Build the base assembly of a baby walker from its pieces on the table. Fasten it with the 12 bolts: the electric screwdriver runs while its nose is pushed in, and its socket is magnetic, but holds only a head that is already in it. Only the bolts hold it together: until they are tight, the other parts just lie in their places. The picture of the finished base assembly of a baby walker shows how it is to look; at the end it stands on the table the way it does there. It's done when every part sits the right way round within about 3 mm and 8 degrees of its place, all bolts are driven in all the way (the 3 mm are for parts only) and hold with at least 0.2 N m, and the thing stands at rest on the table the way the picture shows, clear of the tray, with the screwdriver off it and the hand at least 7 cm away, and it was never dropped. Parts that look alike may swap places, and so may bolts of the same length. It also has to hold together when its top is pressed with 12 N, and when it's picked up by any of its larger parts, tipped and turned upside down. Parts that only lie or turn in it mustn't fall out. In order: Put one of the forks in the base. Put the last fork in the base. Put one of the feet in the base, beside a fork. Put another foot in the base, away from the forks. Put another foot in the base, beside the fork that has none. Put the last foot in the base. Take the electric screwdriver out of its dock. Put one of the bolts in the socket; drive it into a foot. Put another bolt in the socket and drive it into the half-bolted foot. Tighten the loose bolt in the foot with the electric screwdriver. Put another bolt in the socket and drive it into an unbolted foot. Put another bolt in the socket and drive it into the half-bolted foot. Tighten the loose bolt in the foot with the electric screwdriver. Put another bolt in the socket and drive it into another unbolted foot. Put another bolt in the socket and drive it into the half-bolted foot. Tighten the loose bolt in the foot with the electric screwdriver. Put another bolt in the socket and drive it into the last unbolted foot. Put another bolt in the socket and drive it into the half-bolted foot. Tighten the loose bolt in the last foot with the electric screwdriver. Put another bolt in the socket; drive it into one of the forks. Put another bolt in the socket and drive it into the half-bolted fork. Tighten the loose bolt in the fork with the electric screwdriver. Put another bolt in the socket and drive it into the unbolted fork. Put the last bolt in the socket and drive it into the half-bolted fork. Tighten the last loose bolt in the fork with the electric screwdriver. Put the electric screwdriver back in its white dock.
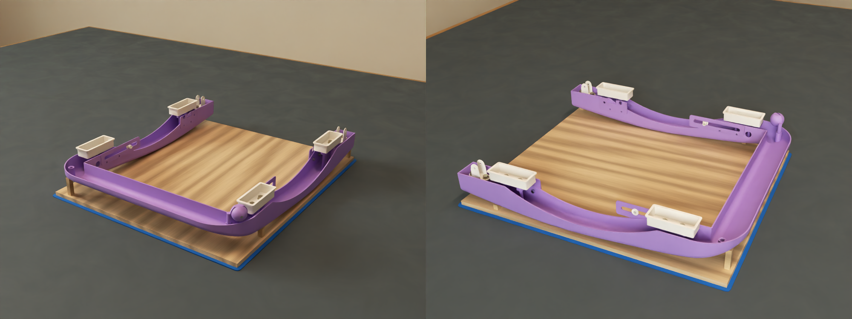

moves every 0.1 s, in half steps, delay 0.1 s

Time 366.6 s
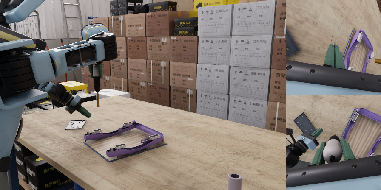C513 R440553596507598520594500466036e462512513 L427609609576564515557446438001e313556622

R499500498 L531476464551526476500
L533476464553524477500
L533478464554520479500
L529478465552518480500
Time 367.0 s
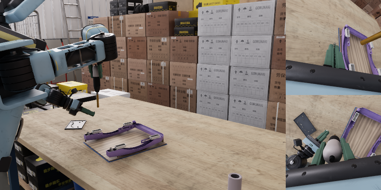C513 R440554595507598520594500466036e462512512 L434604601587544521536470412001e316563619

L526478467550518479500
R500496500 L523482470544516481500
L517486476534510487500
L511492485521506492500
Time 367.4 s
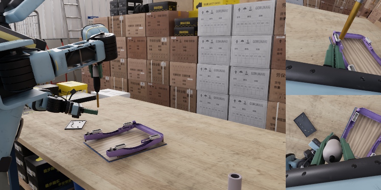C513 R440553596507598520594500466036e462512513 L439600594594525522524496403001e319569616

hold
hold
L500498500500500500500
hold
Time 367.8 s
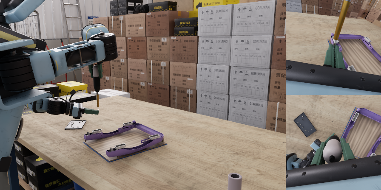C513 R440553596507598520594500466036e462512513 L440599594595523522523500403001e320570615

L500500500
hold
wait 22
R500502500
R502506499
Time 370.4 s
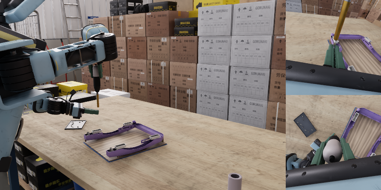C513 R440554596507598520594500466036e462512513 L440599594595523522523500403001e320570615

R502508499
R502508499
R500506500
R500504500
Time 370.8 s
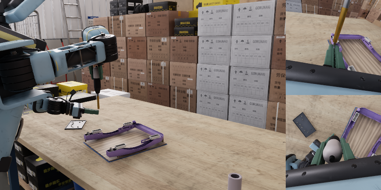C513 R440556596507598520594500466036e462514512 L440599594595523522523500403001e320570615

R500502500
R499502498
L499498498
R497500499
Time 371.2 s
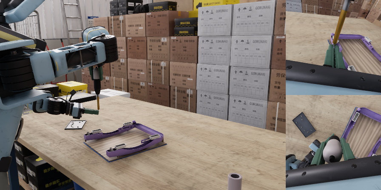C513 R440557595507598520594501466036e463514512 L439600594595523522523500403001e320570615

R496498500
R495500498
R496500500
R497500499 L500498500
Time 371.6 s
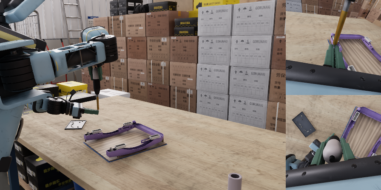C513 R439557595507598520594500466036e462514512 L439599594595523522523500403001e320570615

L500498500500500506500
L498498501497500514500
R500500500 L498498501495500521500
L497498499495500521500
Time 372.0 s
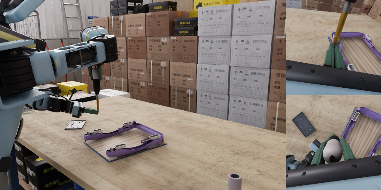C513 R439557595508598520594500466036e462514512 L439599594592533521523500403001e322566618

R503500501 L497498499497500514500
hold
hold
hold
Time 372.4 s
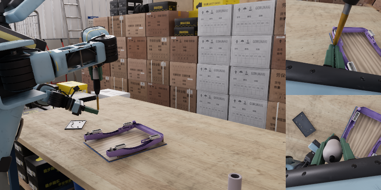C513 R440557595507598520594500466036e462514512 L439600594590539521523500403001e324563619

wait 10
R500500500500524500500e494490502
R503500497500558500500
R503498497500578500500
R503500497500582500500
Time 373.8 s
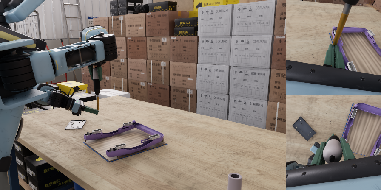C513 R440556595512598517581501441036e460512514 L439599594590539521523500403001e324563619

R501500497500584500500e473490519
R500498496500584500500
R500496496500582500500
R500502496500582500500
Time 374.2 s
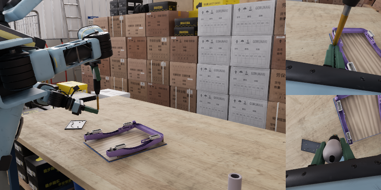C513 R441556594520598507531500405036e454511518 L439599594590539521523500403001e323562619

R499498498500558500500
R499498498500524500500
hold
hold
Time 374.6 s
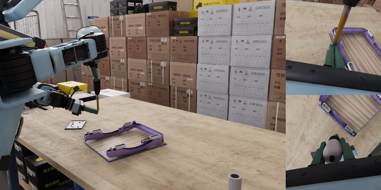C513 R441557594521598499497500400036e452512520 L439599594590539521523500403001e323562619

R500498500500500500500
hold
hold
hold
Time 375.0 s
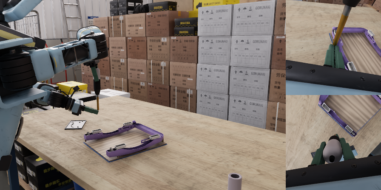C513 R441557594521598499497500400036e451512520 L439599594590539521523500403001e323562619

hold
hold
hold
hold
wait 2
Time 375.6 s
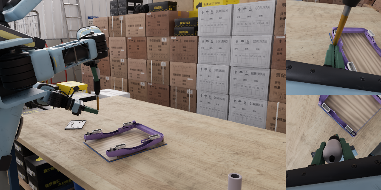C513 R441557594521598499497500400036e451512520 L439599594590539521523500403001e323562619

hold
hold
L500502500501500502514
L500502500501500502506
R499496498
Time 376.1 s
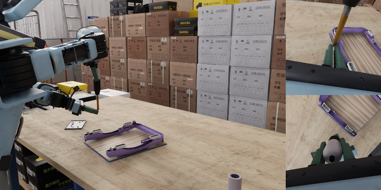C513 R441557594521598500497500400036e451512520 L439600594589540521523500403011e324562619

Re501492497
hold
hold
R498496501 L500498500
